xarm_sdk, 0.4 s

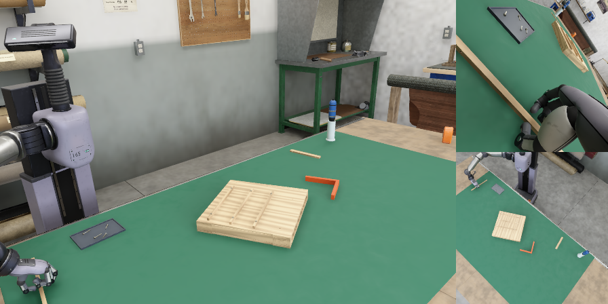R 497 -388 0, 0 0 -100, 35 94 0, 10, tips 14 24 91, 14 56 92, 5 37 62, -9 34 56. Base. Camera 1356 -668 654, -57 73 -37, 80 60 -4
arm.set_servo_cartesian([496.6, -388.4, 0.1, 179.8, 0.1, 159.2])
arm.set_gripper_position(105)
arm.move_thumb(14.4, 23.6, 90.6)
arm.move_index(14.5, 55.6, 91.5)
arm.move_middle(5.1, 36.6, 62.0)
arm.move_ring(-8.7, 33.8, 55.7)
base.move(0.0, 0.0, 0.0)

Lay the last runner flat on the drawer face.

arm.set_servo_cartesian([496.9, -388.1, -3.3, 179.8, 0.1, 159.2])
arm.set_gripper_position(104)
arm.move_thumb(14.1, 23.3, 89.9)
arm.move_index(14.8, 55.0, 91.6)
arm.move_middle(5.1, 36.6, 62.1)
arm.move_ring(-8.6, 33.8, 55.8)
base.move(0.0, 0.1, 0.0)
